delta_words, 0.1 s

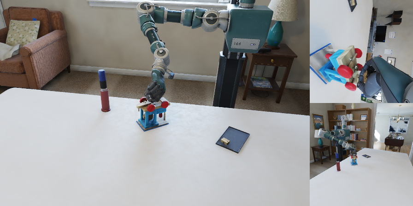R -27 537 921, -66 64 -39, 51 0 -86, 0, tips 18 41 107, 20 52 108, 7 44 65, -10 42 58, -22 41 52. Base. Camera 662, 1 51 86, 100 -1 0

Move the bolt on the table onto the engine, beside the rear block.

R right 0t501504498i500497499m500500500r500500500l500500500
